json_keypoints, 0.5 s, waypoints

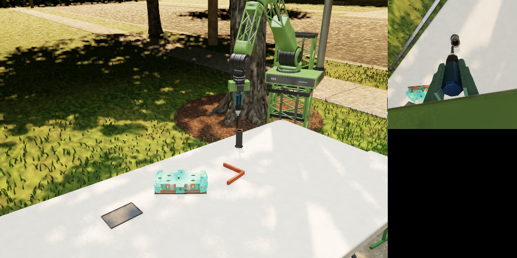R 807 -71 1025, 0 -1 -100, -59 81 0, 28. Base. Camera 2379 572 1641, -78 -47 -41, -50 87 -2
{"arm": {"points": [807.3, -70.5, 1145.3, 821.1, -90.4, 1025.4, 793.1, -52.0, 1025.2]}, "base": [0.0, 0.0, 0.000]}

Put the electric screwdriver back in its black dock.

{"arm": {"points": [808.4, -70.9, 1145.2, 818.2, -85.6, 1025.3, 797.8, -57.6, 1025.2]}, "base": [-15.7, 7.4, -0.008]}
